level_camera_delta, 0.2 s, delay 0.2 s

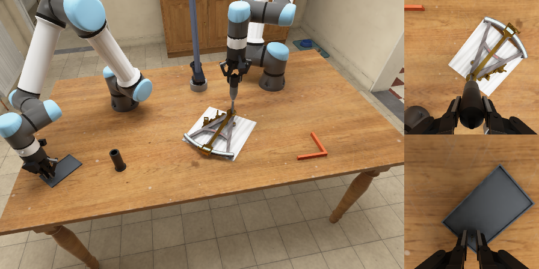R -653 824 593, -1 100 -1, 99 1 17, 14. L 120 613 924, 0 100 -1, -99 0 -17, 37. Camera 1625, -2 72 69, 100 3 0

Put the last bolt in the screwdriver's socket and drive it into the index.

R500500500500500500500 L500508500500500500490
